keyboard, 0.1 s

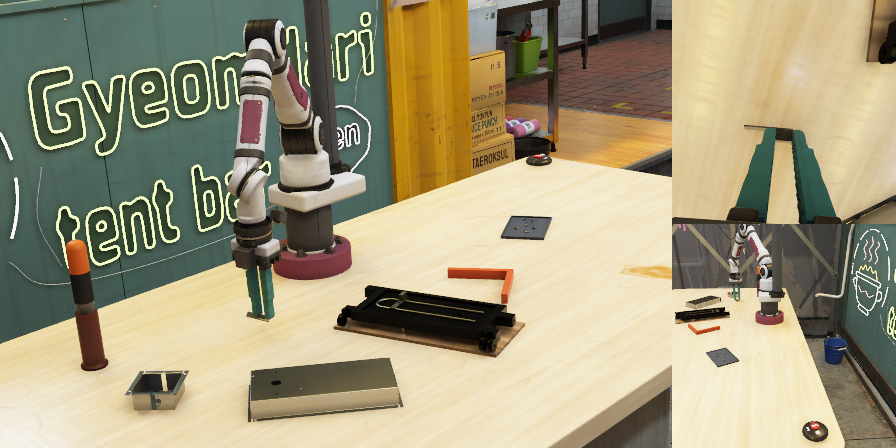R -180 693 1642, 1 100 6, 82 2 -57, 17. Camera 748, -2 31 95, 100 7 0

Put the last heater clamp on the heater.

> d19 r1 s3 k3 q7 j2 x17
